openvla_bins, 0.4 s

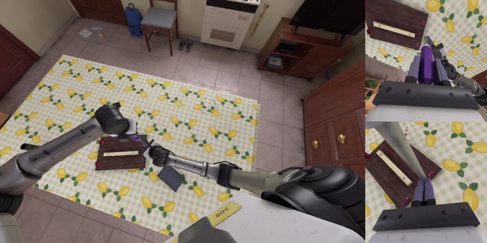R -214 138 768, -63 -21 75, 59 -75 29, 2. L -230 54 583, 0 35 94, 99 -15 5, 29. Base. Camera 875, 0 -36 -93

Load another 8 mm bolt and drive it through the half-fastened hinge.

128 128 128 128 128 128 37 128 128 128 128 128 128 0 128 128 128
